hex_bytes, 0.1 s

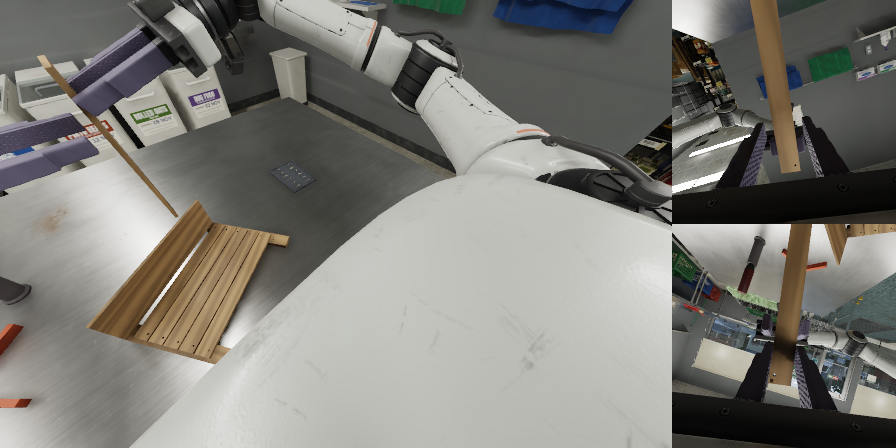R -321 119 312, -72 34 -61, 68 17 -71, 30. L -359 162 288, 73 0 69, -68 -17 71, 50. Base. Head -49 51. Camera 502, 0 78 63, 100 0 0

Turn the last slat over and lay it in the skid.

7E67FC8497DB7F87F3D817FE7FC7B27DB8088019BC8008007AF800800
